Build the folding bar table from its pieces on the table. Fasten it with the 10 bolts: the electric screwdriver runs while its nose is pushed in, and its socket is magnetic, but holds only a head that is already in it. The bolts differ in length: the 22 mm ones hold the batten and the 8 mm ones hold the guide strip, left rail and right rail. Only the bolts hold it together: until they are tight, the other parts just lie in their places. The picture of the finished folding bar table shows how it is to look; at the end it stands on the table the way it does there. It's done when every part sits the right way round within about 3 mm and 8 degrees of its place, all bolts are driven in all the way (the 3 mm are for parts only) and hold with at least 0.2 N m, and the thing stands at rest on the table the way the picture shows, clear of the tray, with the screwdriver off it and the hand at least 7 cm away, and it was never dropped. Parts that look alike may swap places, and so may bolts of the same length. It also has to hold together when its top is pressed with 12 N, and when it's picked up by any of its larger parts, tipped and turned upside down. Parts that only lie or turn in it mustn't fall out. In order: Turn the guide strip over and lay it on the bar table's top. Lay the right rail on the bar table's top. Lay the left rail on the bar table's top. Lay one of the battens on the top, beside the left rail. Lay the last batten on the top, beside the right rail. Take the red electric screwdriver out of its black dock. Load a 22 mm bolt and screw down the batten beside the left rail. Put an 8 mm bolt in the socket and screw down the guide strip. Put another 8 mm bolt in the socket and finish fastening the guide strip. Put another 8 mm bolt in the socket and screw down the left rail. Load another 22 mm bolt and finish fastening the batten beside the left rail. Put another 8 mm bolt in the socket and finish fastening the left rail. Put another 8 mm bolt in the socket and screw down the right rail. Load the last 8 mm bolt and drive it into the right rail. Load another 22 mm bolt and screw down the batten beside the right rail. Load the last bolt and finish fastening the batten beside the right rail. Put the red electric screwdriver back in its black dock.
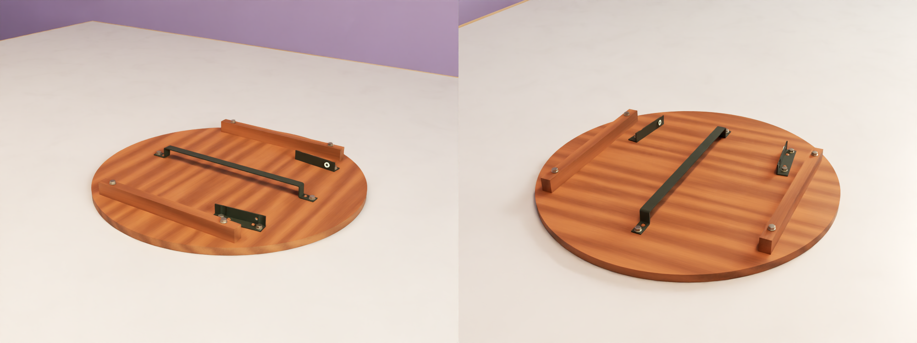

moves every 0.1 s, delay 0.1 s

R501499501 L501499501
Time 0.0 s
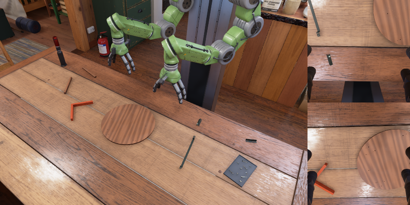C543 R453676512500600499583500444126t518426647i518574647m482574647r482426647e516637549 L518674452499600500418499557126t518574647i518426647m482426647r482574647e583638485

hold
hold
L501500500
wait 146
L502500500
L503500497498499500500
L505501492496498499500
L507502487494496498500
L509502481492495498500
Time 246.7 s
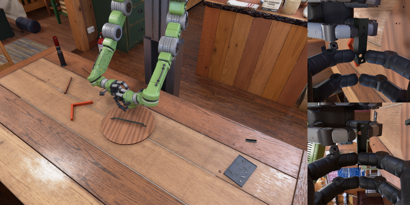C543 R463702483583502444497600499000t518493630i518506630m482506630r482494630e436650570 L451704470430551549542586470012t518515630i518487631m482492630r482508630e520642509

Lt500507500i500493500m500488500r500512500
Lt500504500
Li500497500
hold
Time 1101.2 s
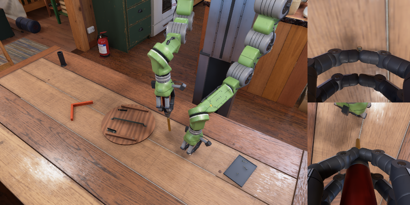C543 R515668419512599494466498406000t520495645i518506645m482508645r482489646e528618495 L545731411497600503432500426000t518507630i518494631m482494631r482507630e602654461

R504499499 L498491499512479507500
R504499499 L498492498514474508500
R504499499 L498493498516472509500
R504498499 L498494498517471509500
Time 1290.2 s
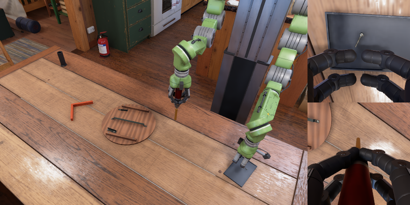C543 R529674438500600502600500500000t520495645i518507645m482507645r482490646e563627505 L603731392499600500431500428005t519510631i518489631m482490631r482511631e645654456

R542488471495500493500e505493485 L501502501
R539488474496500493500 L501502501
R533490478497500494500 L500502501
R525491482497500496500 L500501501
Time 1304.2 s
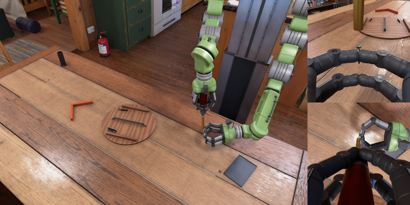C543 R553668421513599494599488501000t520495645i518507645m482507645r482490646e567622496 L559715420401515504504504600000t519506630i518493630m482495630r482506630e653656469

L499497503
hold
hold
hold
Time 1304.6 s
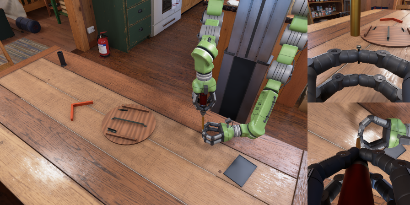C543 R553668421513599494599488501000t520495645i518507645m482507645r482490646e567622496 L559714420401511501501504600000t519506630i518493630m482495630r482506630e653657470

L500499501499500500500
hold
Lt500496498
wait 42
L500499501501500500500t500494497i500511493m500510494r500490494
L500498501503499500500t500494496m500511493r500489493
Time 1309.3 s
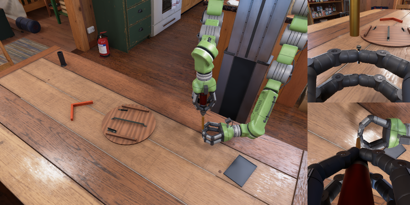C543 R553668421513599494599487501000t520495645i518507645m482507645r482490646e567622496 L559714420401511501501505600000t519505630i518493630m482495630r482506630e653657470

L500496500507499500500i500512492
L500494500511499500500
L500493500511499500500
L500494500508499500500
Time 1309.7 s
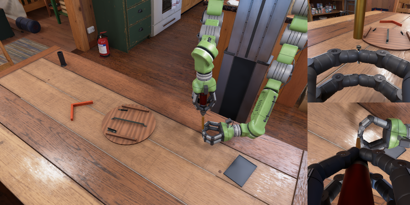C543 R553668421513599494599487501000t520495645i518507645m482507645r482490646e567622496 L559713420401511501500493600000t519505630i518493630m482495630r482506630e653656470

L500496501505499500500
L500496501
L500497501
L500497501
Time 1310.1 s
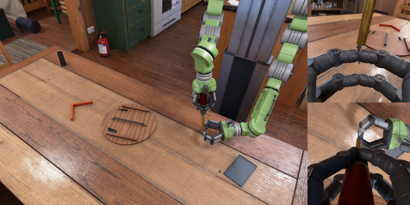C543 R553668421513599494599487501000t520495645i518507645m482507645r482490646e567622496 L559711420401511500499487599000t519505630i518493630m482495630r482506630e654656471

hold
L500498501
L500498501
L500497502
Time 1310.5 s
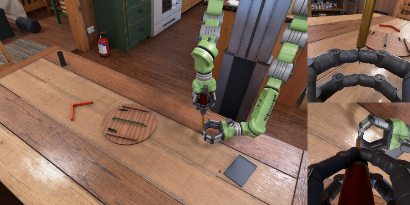C543 R553668421512599493599488501000t520495645i518507645m482507645r482490646e567622496 L558711420401511500499487599000t519505630i518493630m482495630r482506630e654656471

hold
L500498502
hold
L500499502
hold
L501499502
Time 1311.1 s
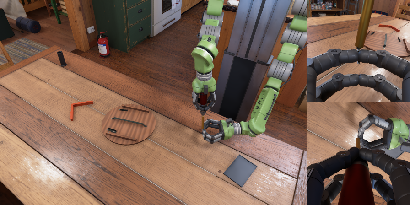C543 R553668421512599494599488501000t520495645i518507645m482507645r482490646e567622496 L558711420401511500499487599000t519505630i518493630m482495630r482506630e654656472

L501498502
L500498502498500500500
L500498501496501500500
L500499499492501500500
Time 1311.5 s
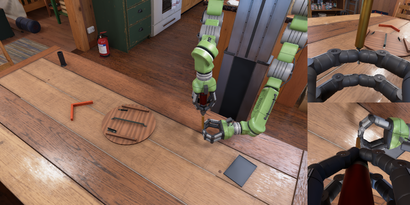C543 R553668421513599494599487501000t520495645i518507645m482507645r482490646e567622496 L558710421401511500499489599000t519505630i518493630m482495630r482506630e654656472

L500499498490501500500
L500499498489501500500
L500498498491501500500
hold
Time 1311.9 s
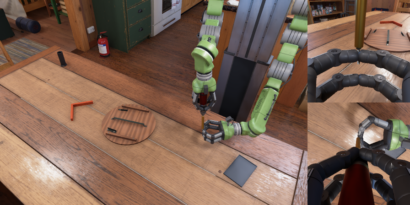C543 R553668421513599494599488501000t520495645i518507645m482507645r482490646e567622496 L558711419401511500501502600000t519505630i518493630m482495630r482506630e654656471

hold
hold
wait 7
R500499501498489501500
R500500501496475501500
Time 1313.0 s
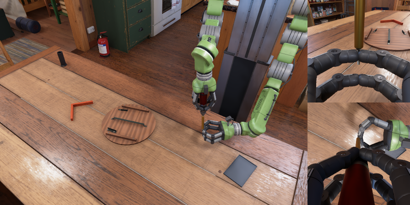C543 R553668421512599493599488502000t520495645i518507645m482507645r482490646e567622496 L558710419401511500501504600000t519505630i518493630m482495630r482506630e654656471

R500500502495466502500
R500500502495463502500
R501499502496468502500
R501498501497478501500 L501499501
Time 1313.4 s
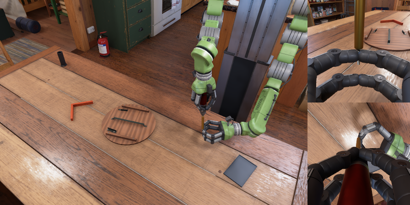C543 R553668420513599493590491542000t520495645i518507645m482507645r482490646e567624496 L558710419401511500501504600000t519505630i518493630m482495630r482506630e654656471

R501498501499500500500
R500498500503523499500
R500498500505540498500e500495499
R501498500506548498500
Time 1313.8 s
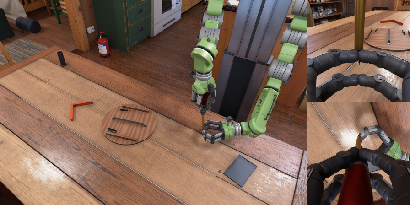C543 R553668420513599493588491546000t520495645i518507645m482507645r482490646e567624496 L558710419401511500501504600000t519505630i518493630m482495630r482506630e654656471

R501499501506551497500
R500498501506552497500
R499499501506548497500
R500498501506541498500
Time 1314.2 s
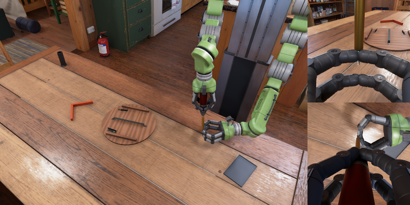C543 R553668421512599493594486468000t520495645i518507645m482507645r482490646e567620497 L558710419401511500501504600000t519505630i518493630m482495630r482506630e654656471

R500498501
R500498501499499500500
R501499501497479501500
R501498502496467502500
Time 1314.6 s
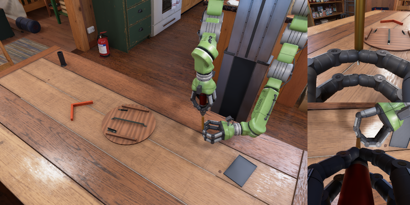C543 R553668421512599494583487446000t520495645i518507645m482507645r482490646e567619497 L558710419401511500501504600000t519506630i518493630m482495630r482506630e654656471

R501498502495463502500
R500498502495465502500
R500499501497476501500
hold
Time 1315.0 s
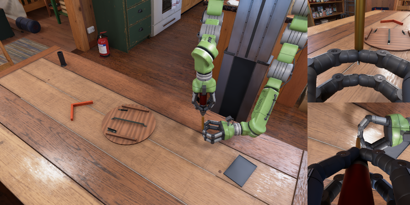C543 R553668421512599493599487491000t520495645i518507645m482507645r482490646e567621497 L558710419401511500501504600000t519506630i518493630m482495630r482506630e654656471

hold
R501498502
hold
R501498502499500500500
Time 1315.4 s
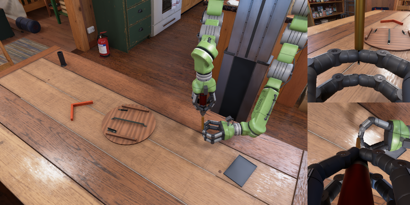C543 R553668421513599494599487500000t520495645i518507645m482507645r482490646e567622496 L558710419401511500501504600000t519506631i518493630m482495630r482506630e654656471

hold
hold
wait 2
Lt500495497i500509494m500508495r500491495
Lt500496498i500508495m500507496r500493496
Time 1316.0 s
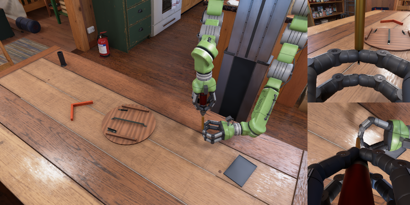C543 R553668421513599493599487501000t520495645i518507645m482507645r482490646e567622497 L558710419401511500501504600000t519506631i518493630m482495630r482506630e654656471

Lt500497498i500507496m500506497r500494497
Lt500498498i500506496m500505497r500495497
L501500501i500505496
L501501501t500498499m500504498r500496498
L501502501i500504497
L500503501
L500506501t500497498i500503499
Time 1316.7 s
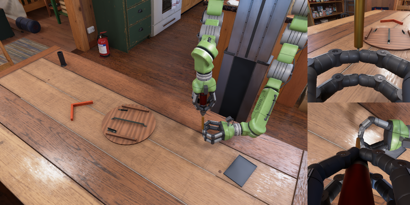C543 R553668421513599493599487501000t520495645i518507645m482507645r482490646e567622497 L559711419401511500501504600000t519506631i518494629m482495630r482506630e654656471

L501508501
L502509501
L502509500
L501507500
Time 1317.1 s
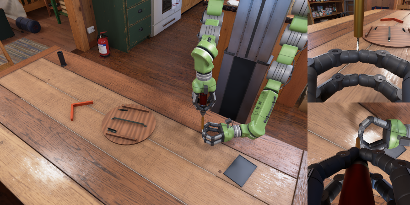C543 R553668421513599493599488501000t520495645i518507645m482507645r482490646e567622497 L559714419401511500501504600000t519505630i518494629m482495630r482506630e653657469

L501504500
L501502501
hold
L500500501
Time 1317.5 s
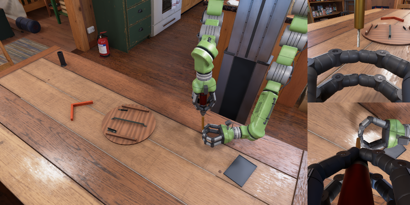C543 R553668421513599493599487501000t520495645i518507645m482507645r482490646e567622497 L559717419401511500501504600000t519505630i518494629m482495630r482506630e652657468

hold
hold
hold
hold
hold
Lt500498499
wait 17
L501499501i500502499
R497499504500499500500 L504497498500501499500t500506505i500495505m500495504r500504504
R493501508 L508495495501502498500t500523513i500477513m500479512r500522513
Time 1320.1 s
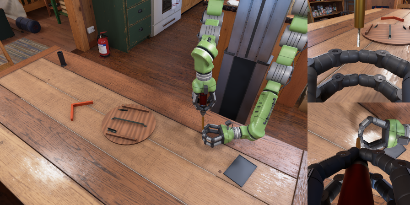C543 R552668421513599493599487501000t520495645i518507645m482507645r482490646e567622497 L560716418401512501501504600000t519506631i518494630m482494631r482507631e652657468

R487503514500498501500 L515491490503504497500t500534514i500467514m500467513r500533514
R482504519500496502500 L522488485504505495500t500529509i500469510m500469510r500531510
R475506525500495502500 L529484480505505493500
R470508530501494502500e493513515 L535482475506505490500t500505500m500491501
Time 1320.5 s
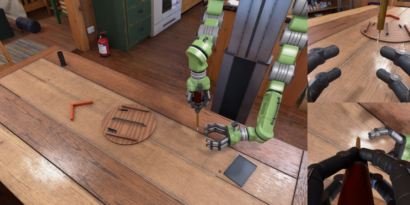C543 R546670426511599494599489505000t520495645i518507645m482507645r482490646e566623500 L566713414402517507507500600061t519539645i518462645m482462645r482538645e653656467

R467509534501493502500 L538480472507505487500
R466509535501493503500 L539479471507503485500t500502500
R465509535501493503500 L539478471507501483500
R464509535501493502500 L540477472507498481500t500501500
